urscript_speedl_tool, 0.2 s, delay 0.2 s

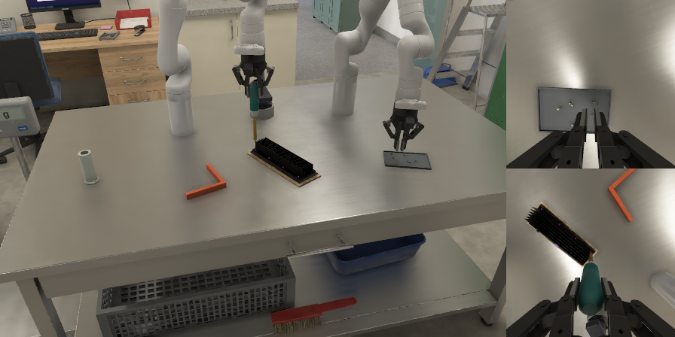R -9 532 1292, 0 100 1, -98 0 18, 31. L 468 703 1229, -2 99 -12, -99 0 14, 10. Camera 778, -1 54 84, 100 2 0

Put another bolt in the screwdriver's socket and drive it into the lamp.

speedl(in_tool([0.000, 0.000, 0.000, 0.00, 0.00, 0.00]), a=5) # right
rq_move(255) # right
speedl(in_tool([0.007, -0.062, 0.029, 0.05, -0.20, -1.07]), a=5) # left
rq_move(225) # left
